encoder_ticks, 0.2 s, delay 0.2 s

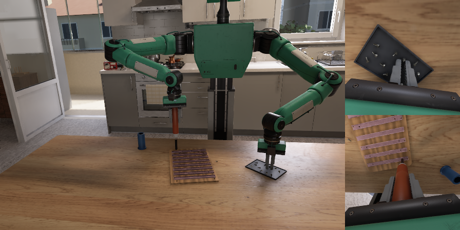R joints 90 52 -112 122 -102 71 60, 458 -230 183, -1 0 -100, 21 -98 0, 29. L joints 55 38 -85 88 -118 73 -137, 570 206 15, 0 0 -100, 18 98 0, 8. Torso joints 727. Base. Camera 1617 -32 606, -93 -17 -32, -17 99 -4
3067,2642,769,3437,884,2861,2735,29,2679,2475,1079,3049,710,2879,489,8,727,0,0,2048

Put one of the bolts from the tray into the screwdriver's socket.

3057,2638,764,3432,872,2854,2738,0,2677,2473,1078,3043,710,2875,487,0,730,0,0,2048
